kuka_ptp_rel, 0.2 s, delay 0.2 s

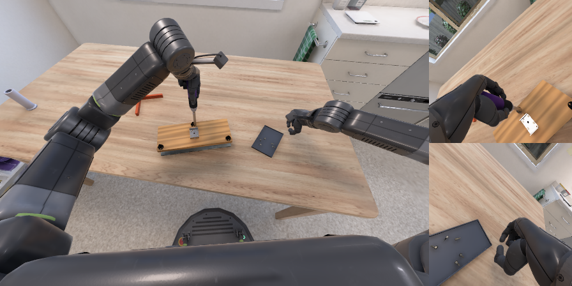R joints 77 75 -89 116 45 -55 63, 471 -353 57, 0 0 -100, 99 -12 0, 1, tips 17 36 106, 18 59 108, 7 44 74, -10 40 66, -21 39 60. L joints 76 18 -56 100 44 -103 53, 525 41 205, -7 5 -100, -99 13 8, 21, tips 16 -26 124, 23 -60 125, 5 -64 125, -10 -40 61, -21 -39 54. Torso joints 242. Base. Head -3 53. Camera 108 -6 555, 53 -3 -85, -6 -100 0

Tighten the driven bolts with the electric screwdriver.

R: PTP_REL {A1 -0.02, A2 0.03, A3 -0.01, A4 0.07, A5 -0.06, A6 -0.01, A7 0.06}
R: GRIP(0.8)
L: PTP_REL {A1 2.46, A2 -3.15, A3 -1.57, A4 -6.53, A5 1.42, A6 -1.10, A7 -2.02}
L: GRIP(6.9)
L: SET_ring({ring_x 0.0, ring_y -0.9, ring_z -0.8})
